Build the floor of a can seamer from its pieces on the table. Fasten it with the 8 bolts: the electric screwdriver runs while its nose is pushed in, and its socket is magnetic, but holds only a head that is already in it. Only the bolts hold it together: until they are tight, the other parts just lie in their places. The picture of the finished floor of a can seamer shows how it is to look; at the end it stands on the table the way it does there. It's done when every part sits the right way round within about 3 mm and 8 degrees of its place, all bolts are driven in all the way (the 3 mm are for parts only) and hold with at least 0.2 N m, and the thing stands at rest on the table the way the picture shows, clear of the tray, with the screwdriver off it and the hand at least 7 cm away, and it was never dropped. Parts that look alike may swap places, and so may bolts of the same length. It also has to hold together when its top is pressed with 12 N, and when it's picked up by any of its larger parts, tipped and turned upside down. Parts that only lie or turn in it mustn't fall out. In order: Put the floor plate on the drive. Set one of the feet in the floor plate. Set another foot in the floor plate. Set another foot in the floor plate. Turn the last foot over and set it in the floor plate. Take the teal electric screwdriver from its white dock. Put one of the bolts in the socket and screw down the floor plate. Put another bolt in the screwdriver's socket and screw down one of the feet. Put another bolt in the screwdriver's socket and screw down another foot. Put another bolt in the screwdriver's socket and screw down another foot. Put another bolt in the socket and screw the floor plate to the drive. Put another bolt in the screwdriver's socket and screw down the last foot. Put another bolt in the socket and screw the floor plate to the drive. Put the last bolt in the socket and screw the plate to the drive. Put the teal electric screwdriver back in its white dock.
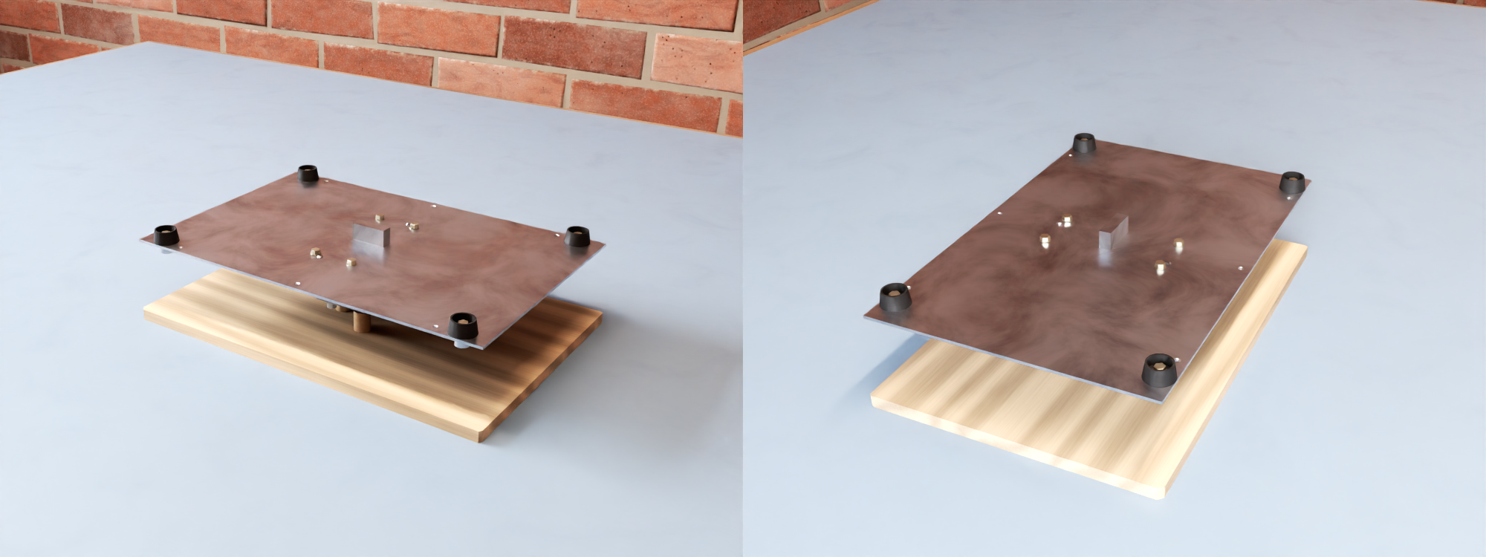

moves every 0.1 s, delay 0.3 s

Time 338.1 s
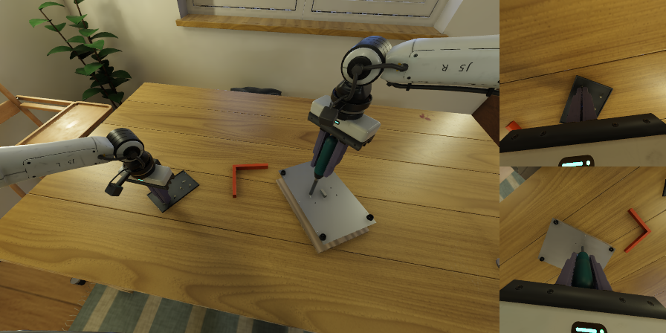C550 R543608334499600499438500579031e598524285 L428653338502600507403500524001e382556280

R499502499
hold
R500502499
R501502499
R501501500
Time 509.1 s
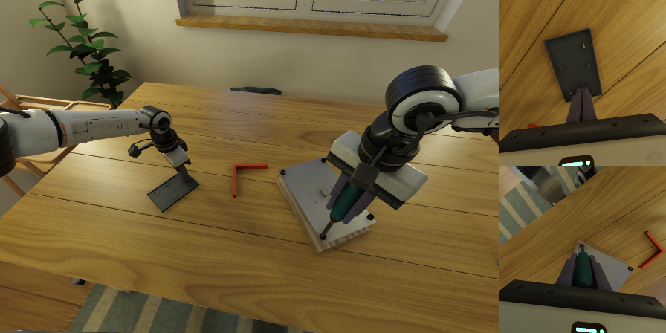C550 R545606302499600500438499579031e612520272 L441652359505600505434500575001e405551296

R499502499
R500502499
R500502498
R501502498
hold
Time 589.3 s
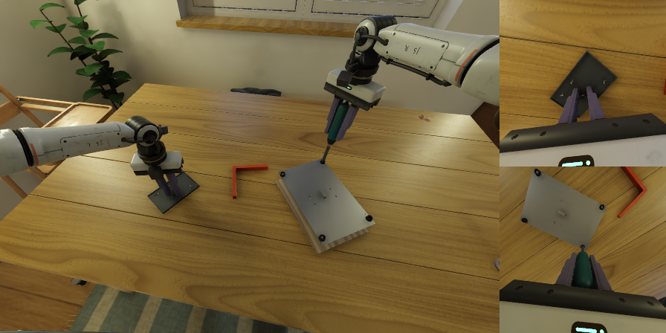C550 R561609368499600500439500579031e580535296 L432654345500600500600500507020e393555289

L500494500
L500491498
L500491495499500500500
L500491491497500500503
L500491485496500500500
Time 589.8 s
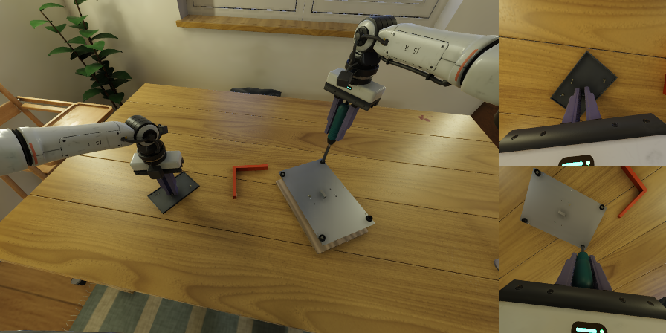C550 R561609368499600500439500579031e580535295 L432653345500600500600500507011e393554289

L500492482495500500500
L501492483495500500500
L501494488496500500496
hold
hold
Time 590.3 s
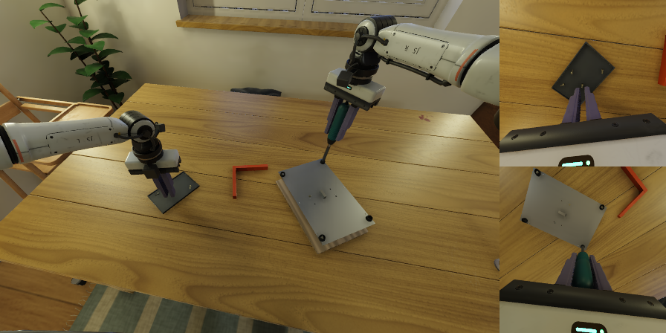C550 R561609368499600500439500579031e580535296 L432648338500600494600501507014e390552287

hold
hold
hold
hold
hold
hold
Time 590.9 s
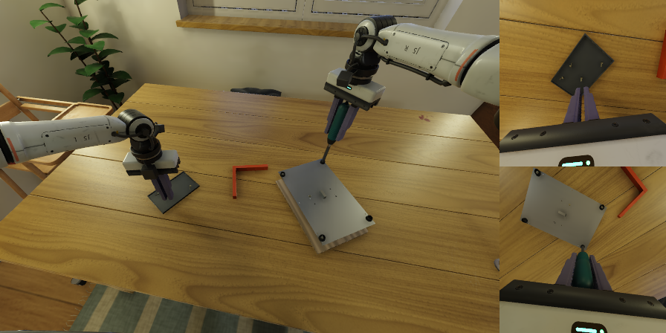C550 R561609368499600500439500579031e580535296 L432647336500600491600501507007e389551287

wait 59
R500499500 L499502501500503499500
R500500501 L499507503501508500500
L498511505501512500500
R498500500 L498512507501514500500
R498500499 L499511506501511500500
R498500498 L500509503501506500500
R500501498 L499507501
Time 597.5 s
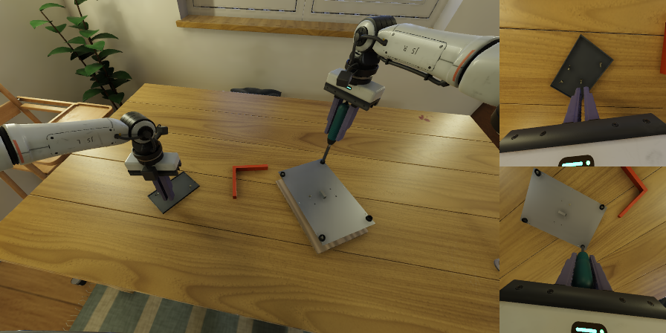C550 R561609368499600499439500579031e580535296 L432650338499600492600500494007e391553288

R502501499 L500506500500500500493
R502501500 L500505500
R501501501
R499501502
hold
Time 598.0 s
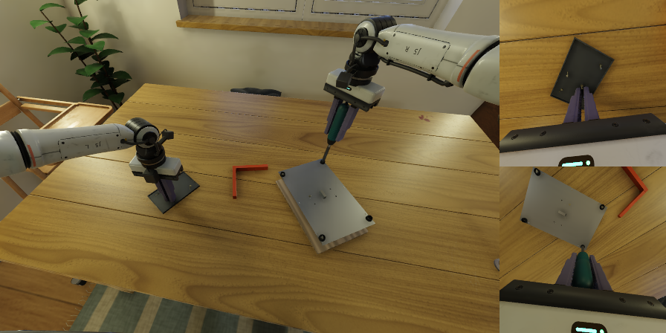C550 R561609368499600500439499579031e581535295 L431654339498600493599501486007e393555289

R498502500 L499502500500500500500
R498501499
R499501499
R501502500
R501503500
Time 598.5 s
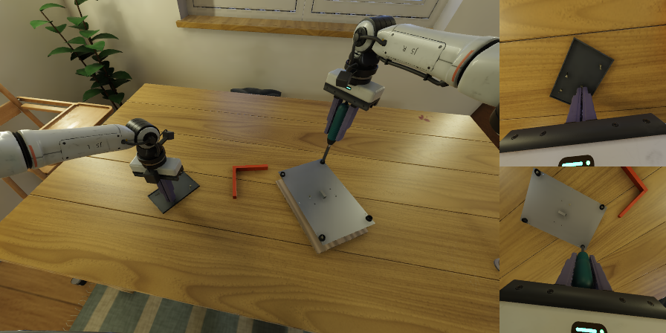C550 R561609369500600500439500579031e580535296 L432654339499600493599500486001e393555289

R500505500
R500506500
R500506500
hold
R500505499
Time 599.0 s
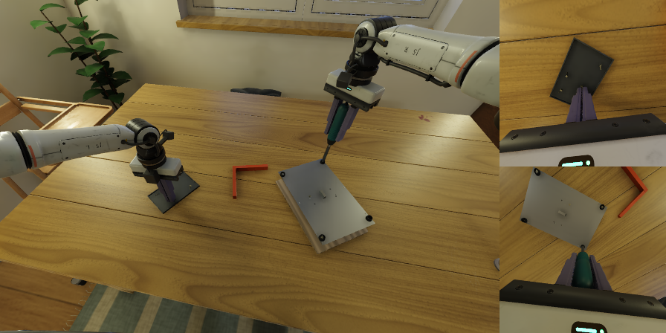C550 R561610368499600500439500579031e581535296 L432654339499600493599500486001e393555289

hold
R500505500
hold
R500505500
hold
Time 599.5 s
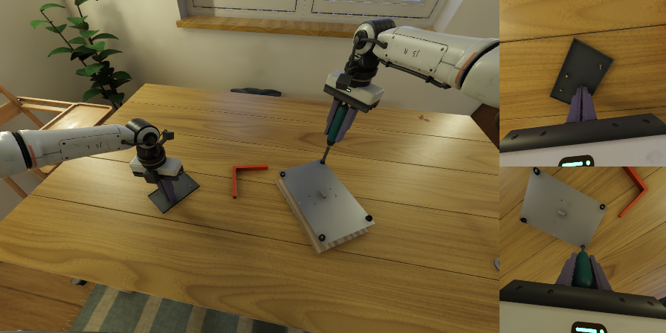C550 R561610368499600500439499579031e581535296 L432654339499600493599500486001e393555289

R501505499
hold
hold
R500505500
R500506499
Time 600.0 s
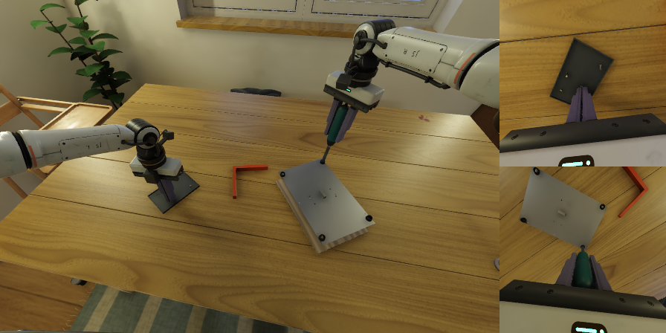C550 R561610368499600500439499579031e581536296 L432654339499600493599500486001e393555289

hold
hold
hold
hold
hold
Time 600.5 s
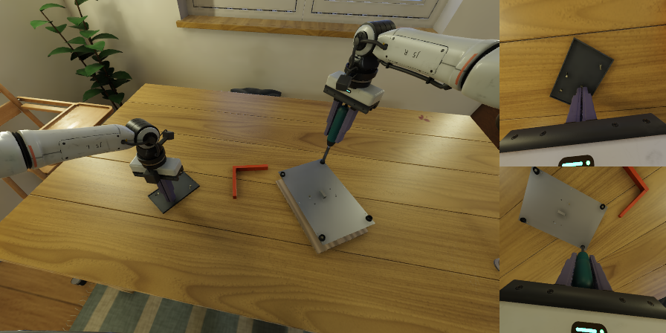C550 R561610368499600501439499579031e581536296 L432654339499600493599500486001e393555289

hold
hold
R500505499
hold
R500506499
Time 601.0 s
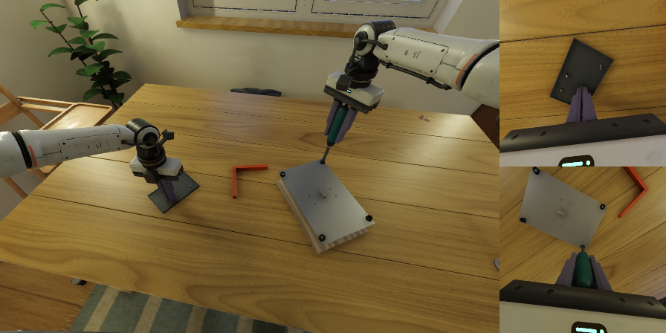C550 R561610368499600501439499579031e581536296 L432654339499600493599500486001e393555289

hold
hold
hold
R500506499
hold
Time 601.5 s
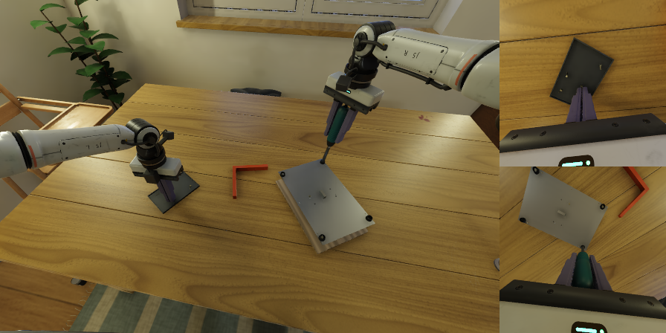C550 R561611368499600501439499579031e581536296 L432654339499600493599500486001e393555289

hold
hold
hold
hold
hold
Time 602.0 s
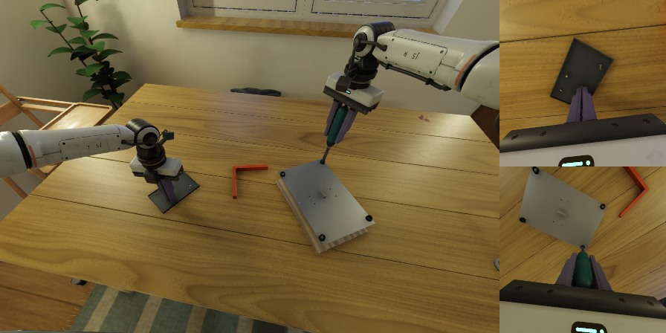C550 R561611368499600501439499579031e581536296 L432654339499600493599500486001e393555289

hold
hold
hold
hold
hold
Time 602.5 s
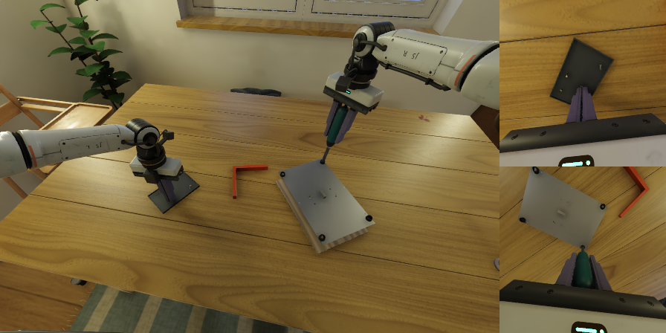C550 R561611368499600501439499579031e581536296 L432654339499600493599500486001e393555289

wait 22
R500504499 L500500500
R500498499 L500491501
R500492500 L501480501
R500486500 L506472499500502500500
R499476499500499500500 L511471496500506500500e498483502
R496467497500498500500 L522477492500511500500
R490466492500495500500 L530485490500515500500
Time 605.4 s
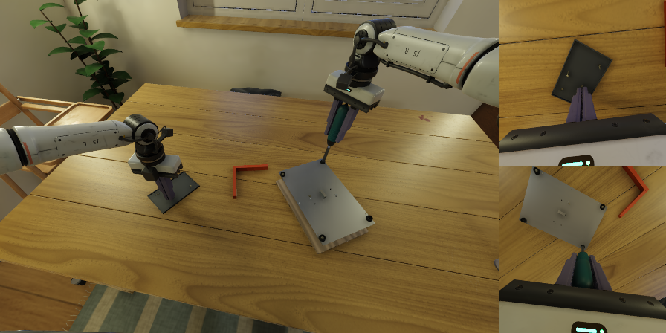C550 R561610368499600500439500579031e581535295 L432650339499600493599500486001e392553288

R479472482500489500500e512478493 L533492490502517499500
R470483472500483500500 L531497491505517498500
R465490467500481500500 L529499492507517496500
R465495466499481500500 L526500494509516495500
R464495467499481501500 L524500495510515493500
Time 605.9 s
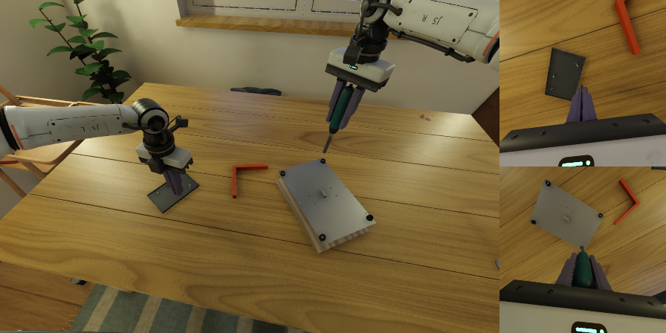C550 R556595364499600500432500573031e584527293 L444639335498600496593501464001e393547290

R464495469499481501500 L523500495510514492500
R464495469499481500500 L522500496510514491500
R464496468499481500500e493492500 L521499496510513491500
R464495467500481500500 L521499496510513490500
R465495467500481500500 L522499496510513490500
